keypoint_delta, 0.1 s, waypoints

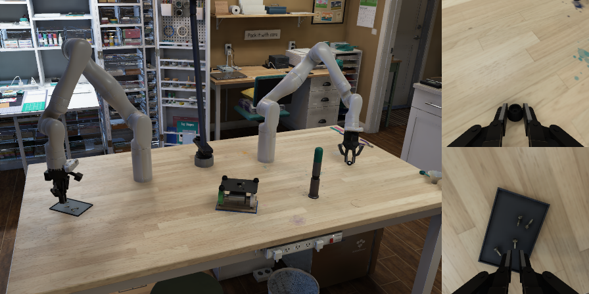R -646 838 1418, 0 100 0, -7 0 -100, 11. L 686 856 1868, -8 88 -48, -99 -1 15, 25. Camera 891, 0 39 92, 100 -1 0

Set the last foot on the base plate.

R501499500500501500501501500 L503513518521480467472480474
